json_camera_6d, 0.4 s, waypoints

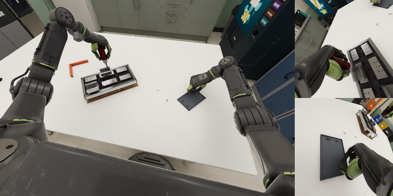R 276 -34 684, -5 57 82, -100 3 -9, 0, tips 18 41 105, 19 53 107, 7 44 64, -9 41 57, -21 41 51. L -237 -229 617, -4 55 83, -84 43 -33, 25, tips 15 -22 124, 24 -61 125, 6 -62 126, -10 -44 56, -22 -42 51. Base. Head 12 56. Camera 557, 0 -56 -83
{"right": {"position": [0.276, -0.034, 0.684], "rotation": [0.074, 0.824, -0.562, -0.996, 0.031, -0.086], "gripper": 0.000, "thumb": [0.018, 0.041, 0.105], "index": [0.019, 0.053, 0.107], "middle": [0.007, 0.044, 0.064], "ring": [-0.009, 0.041, 0.057], "little": [-0.021, 0.041, 0.051]}, "left": {"position": [-0.237, -0.229, 0.617], "rotation": [0.540, 0.713, -0.448, -0.841, 0.432, -0.326], "gripper": 0.025, "thumb": [0.015, -0.022, 0.124], "index": [0.024, -0.061, 0.125], "middle": [0.006, -0.062, 0.126], "ring": [-0.010, -0.044, 0.056], "little": [-0.022, -0.042, 0.051]}, "base": [0.000, 0.000, 0.000], "head": [0.207, 0.971]}

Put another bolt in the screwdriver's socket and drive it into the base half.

{"right": {"position": [0.276, -0.036, 0.682], "rotation": [0.075, 0.824, -0.562, -0.996, 0.032, -0.087], "gripper": 0.001, "thumb": [0.018, 0.044, 0.104], "index": [0.020, 0.049, 0.105], "middle": [0.007, 0.044, 0.063], "ring": [-0.010, 0.043, 0.056], "little": [-0.021, 0.041, 0.052]}, "left": {"position": [-0.238, -0.225, 0.623], "rotation": [0.539, 0.715, -0.446, -0.841, 0.429, -0.328], "gripper": 0.010, "thumb": [0.008, -0.052, 0.114], "index": [0.022, -0.050, 0.121], "middle": [0.006, -0.049, 0.120], "ring": [-0.010, -0.043, 0.056], "little": [-0.021, -0.041, 0.052]}, "base": [0.000, 0.000, 0.000], "head": [0.207, 0.971]}
